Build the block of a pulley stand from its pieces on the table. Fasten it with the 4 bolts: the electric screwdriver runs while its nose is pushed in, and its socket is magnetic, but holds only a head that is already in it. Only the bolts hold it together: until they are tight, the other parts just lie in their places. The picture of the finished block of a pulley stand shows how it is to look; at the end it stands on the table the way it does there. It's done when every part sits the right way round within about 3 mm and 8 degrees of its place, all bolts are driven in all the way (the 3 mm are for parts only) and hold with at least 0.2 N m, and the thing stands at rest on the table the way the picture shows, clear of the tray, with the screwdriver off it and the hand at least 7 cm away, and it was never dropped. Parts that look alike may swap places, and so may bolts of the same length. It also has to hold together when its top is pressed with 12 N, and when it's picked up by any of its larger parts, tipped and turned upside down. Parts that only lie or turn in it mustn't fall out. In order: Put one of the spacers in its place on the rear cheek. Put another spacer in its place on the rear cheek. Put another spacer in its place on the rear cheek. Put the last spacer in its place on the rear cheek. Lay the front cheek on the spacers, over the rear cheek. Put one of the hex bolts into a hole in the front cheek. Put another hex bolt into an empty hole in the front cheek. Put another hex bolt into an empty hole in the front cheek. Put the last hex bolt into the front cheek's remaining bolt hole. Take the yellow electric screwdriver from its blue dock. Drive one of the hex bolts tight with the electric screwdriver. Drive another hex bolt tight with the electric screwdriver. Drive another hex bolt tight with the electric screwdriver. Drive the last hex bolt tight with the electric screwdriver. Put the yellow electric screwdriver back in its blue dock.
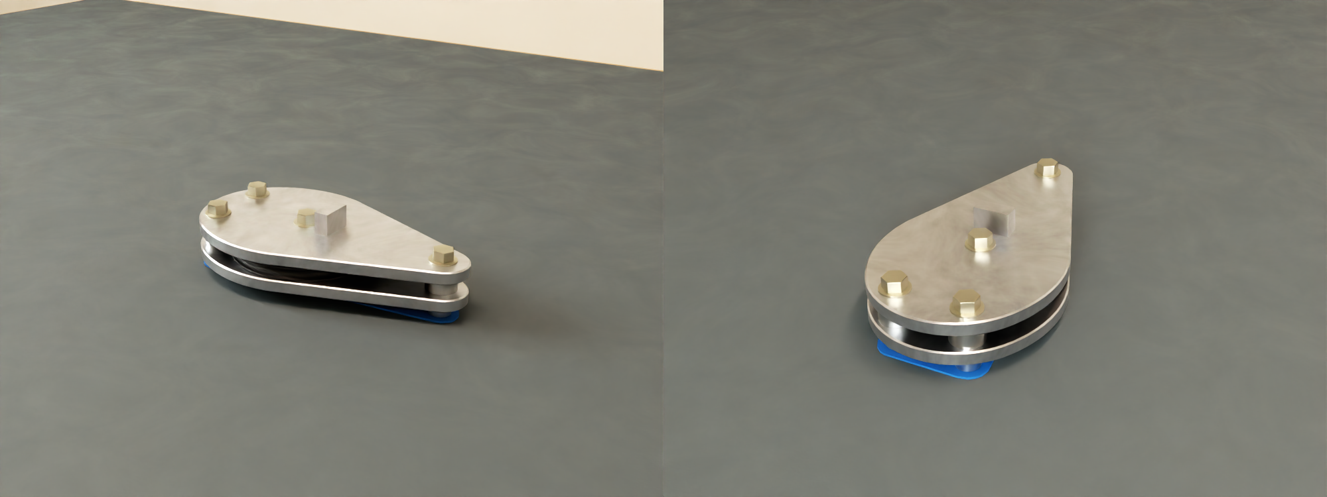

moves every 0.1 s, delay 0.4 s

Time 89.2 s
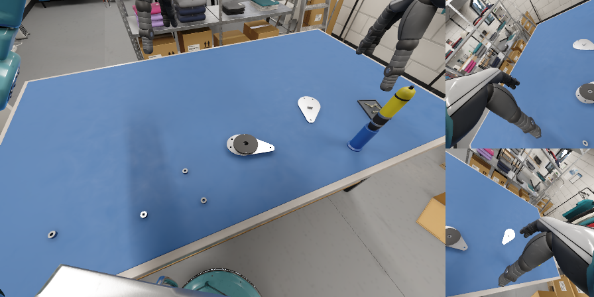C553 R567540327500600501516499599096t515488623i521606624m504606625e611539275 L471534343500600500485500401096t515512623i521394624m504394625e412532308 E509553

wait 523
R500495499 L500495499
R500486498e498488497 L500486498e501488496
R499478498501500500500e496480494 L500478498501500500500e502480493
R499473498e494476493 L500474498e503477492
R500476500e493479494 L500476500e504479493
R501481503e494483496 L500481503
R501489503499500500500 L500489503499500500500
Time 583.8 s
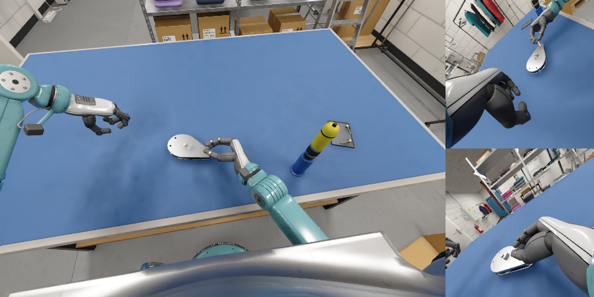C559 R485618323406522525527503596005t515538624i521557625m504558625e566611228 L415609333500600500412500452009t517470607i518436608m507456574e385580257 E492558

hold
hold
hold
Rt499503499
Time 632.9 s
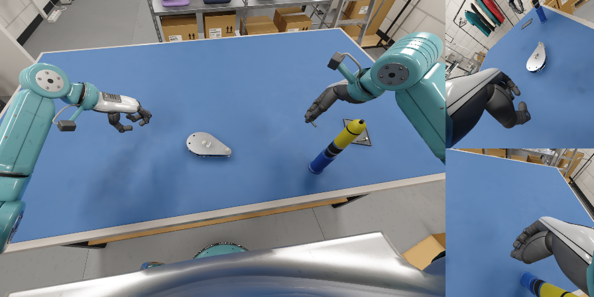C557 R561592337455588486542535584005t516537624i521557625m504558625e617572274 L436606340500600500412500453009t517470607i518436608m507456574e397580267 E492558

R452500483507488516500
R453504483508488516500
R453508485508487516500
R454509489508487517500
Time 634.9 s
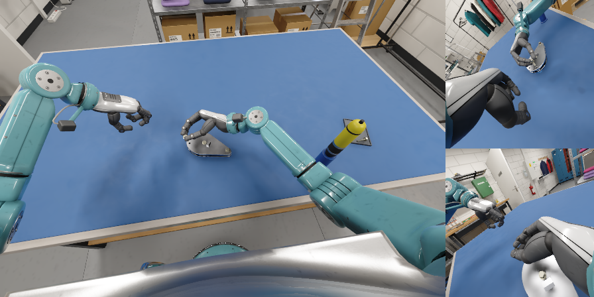C557 R473612337420534451447499585005t516537624i521557625m504558625e566598281 L436606340500600500412500453009t517470607i518436608m507456574e397580267 E492558

hold
hold
hold
hold
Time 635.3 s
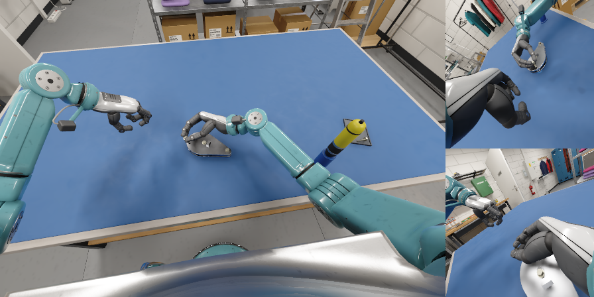C557 R473614337420535451447499585005t516537624i521557625m504558625e565598281 L436606340500600500412500453009t517470607i518436608m507456574e397580267 E492558

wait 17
Ri500500501
hold
hold
Ri500499499
hold
R500501500501500499500
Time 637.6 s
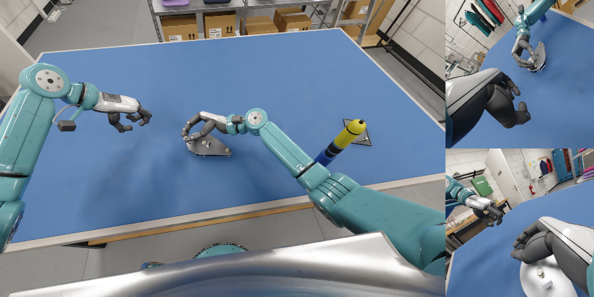C557 R473614337420535451447499585005t516537624i521558625m504558625e566598281 L436606340500600500412500453009t517470607i518436608m507456574e397580267 E492558

R500503500502500496500
R500503500502500496500
R500502500
R500502500500500501500
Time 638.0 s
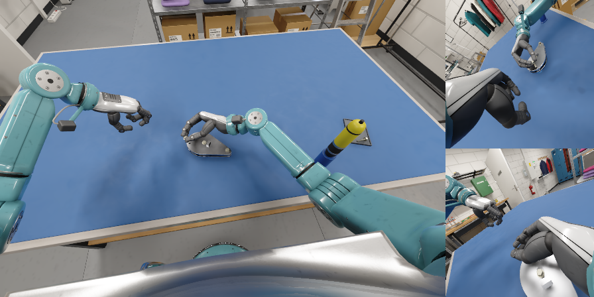C557 R473614337420535451447499585005t516537624i521558625m504558625e566598281 L436606340500600500412500453009t517470607i518436608m507456574e397580267 E492558

R500502501498500503500t499503499
R501502501496500505500
R502502501496500506500
R503503501495500508500
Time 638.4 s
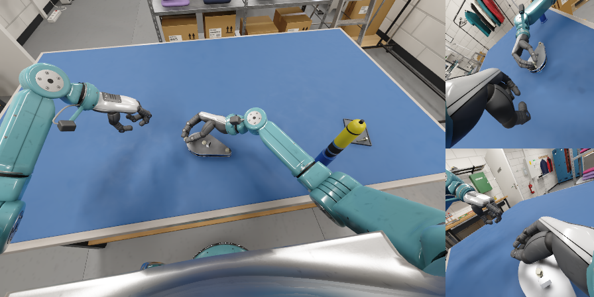C557 R473615337422539452447500585005t516537624i521558625m504558625e566598282 L436606340500600500412500453009t517470607i518436608m507456574e397580267 E492558

R504504502494500510500
R503503502495500507500
R501502501498500503500t500503499m500499500
hold
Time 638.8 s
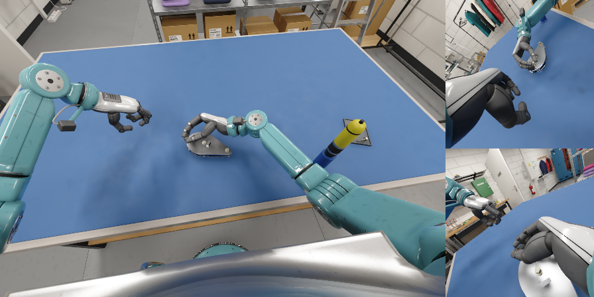C557 R474616337419531450447500585005t515538624i521558625m504558625e564598281 L436606340500600500412500453009t517470607i518436608m507456574e397580267 E492558

hold
hold
R500500500
hold
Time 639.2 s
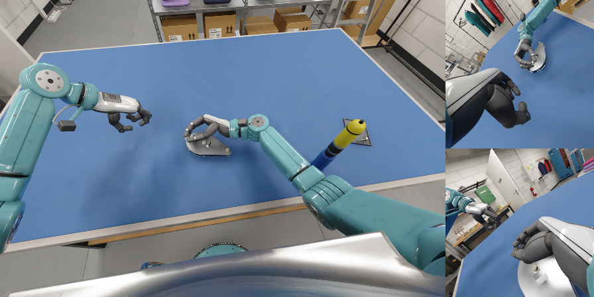C557 R475616338417521449447500585003t515539624i521558625m504556625e562599280 L436606340500600500412500453009t517470607i518436608m507456574e397580267 E492558

hold
hold
hold
hold
hold
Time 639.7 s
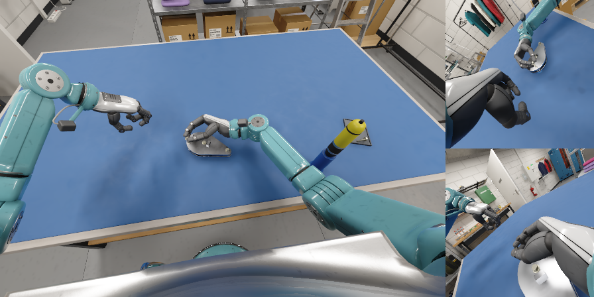C557 R475616338417521449447500585003t516539624i521558625m504556625e562599280 L436606340500600500412500453009t517470607i518436608m507456574e397580267 E492558

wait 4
R500499500
R501499500
hold
R502500501
hold
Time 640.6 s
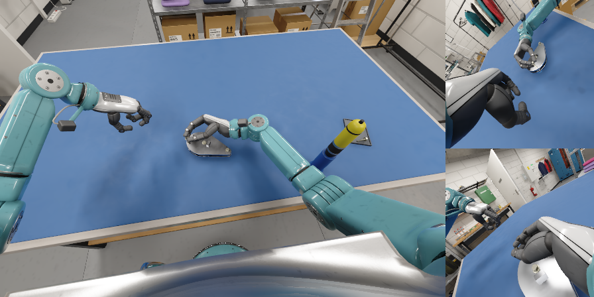C557 R475616338417521449447500585003t516539624i521558625m504556625e562599280 L436606340500600500412500453009t517470607i518436608m507456574e397580267 E492558

hold
hold
hold
hold
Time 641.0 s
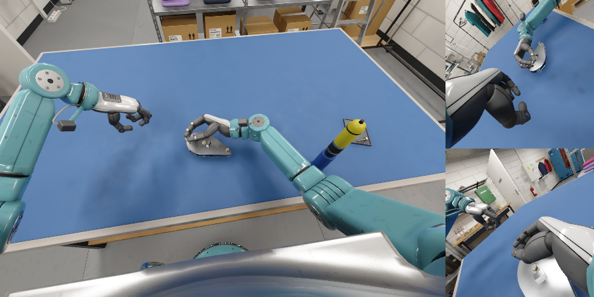C557 R475616338417521449447500585002t515540624i521558625m504557625e562599280 L436606340500600500412500453009t517470607i518436608m507456574e397580267 E492558

hold
hold
hold
hold
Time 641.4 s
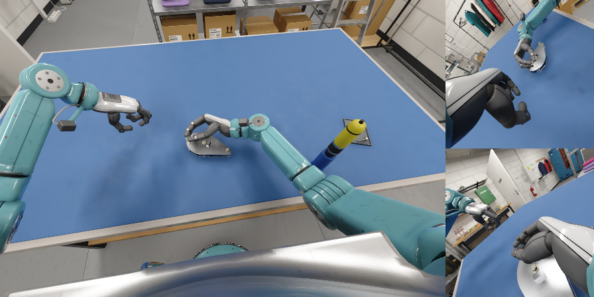C557 R475616338417521449447500585002t515540624i521558625m504557625e562599280 L436606340500600500412500453009t517470607i518436608m507456574e397580267 E492558

hold
hold
hold
hold
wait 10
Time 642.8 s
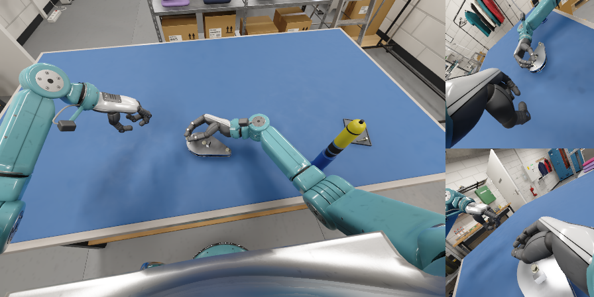C557 R475616338417521449447500585002t515540624i521558625m504557625e562599280 L436606340500600500412500453009t517470607i518436608m507456574e397580267 E492558

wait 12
R500501500499500501500
R501501500498500503500
R502501500497500504500
R501502500
R500503501
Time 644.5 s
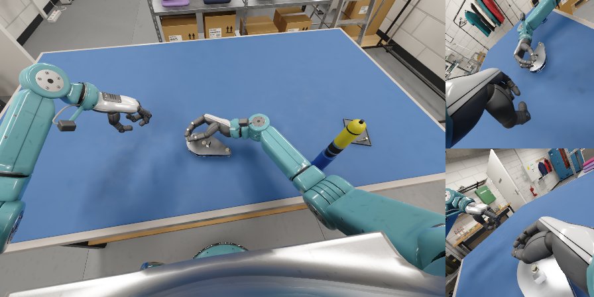C557 R475616338417521449447500585002t515540623i521558625m504557625e562599280 L436606340500600500412500453009t517470607i518436608m507456574e397580267 E492558

R499504500
R500505500
hold
hold
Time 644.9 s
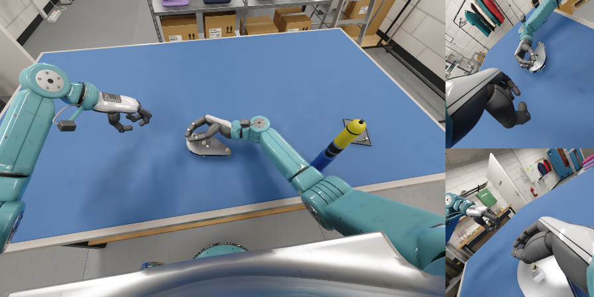C557 R476616338416516448447500585002t515540623i521558625m504556625e561599280 L436606340500600500412500453009t517470607i518436608m507456574e397580267 E492558

hold
hold
hold
R500500500m500501500
